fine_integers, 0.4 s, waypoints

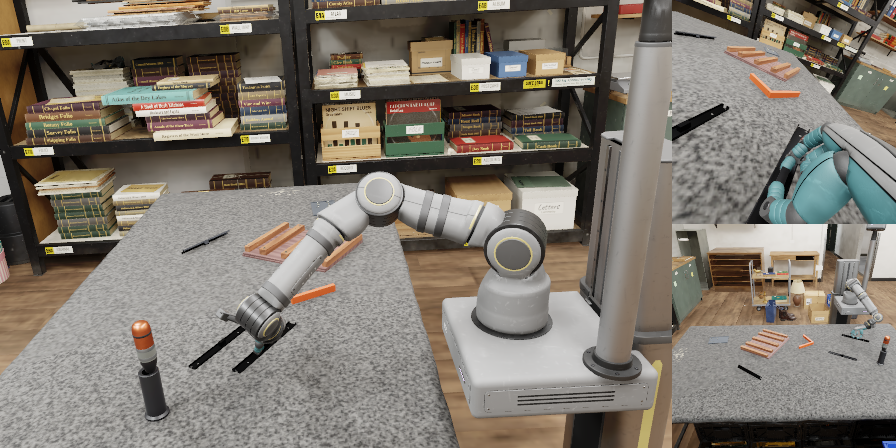R 554 -88 67, 33 -25 -91, -51 -86 5, 7, tips 15 25 90, 15 51 92, 5 38 52. Base. Camera 372 952 743, 1 -93 -36, -100 1 -6
55394,-8808,6666,28234,-7509,5858,695,1523,2504,9016,1509,5128,9155,511,3790,5245,0,0,0

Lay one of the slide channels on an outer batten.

57056,-11038,6630,28136,-7745,5828,0,1523,2903,8916,1591,4644,8953,512,3792,5236,0,3,0
